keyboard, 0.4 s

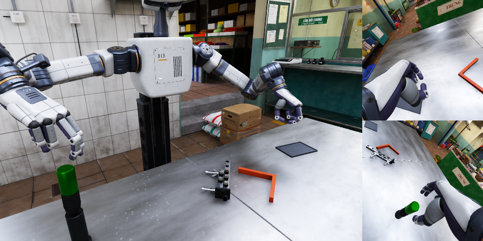R -259 206 403, 2 100 4, 95 -1 -33, 66, tips 15 6 124, 24 87 126, 6 87 125, -10 40 66, -21 39 59. L 402 314 785, -17 97 -20, -76 0 65, 4, tips 18 -33 106, 18 -61 108, 6 -43 74, -10 -40 66, -21 -39 59. Camera 474, -1 35 94, 100 2 0

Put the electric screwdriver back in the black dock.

esc
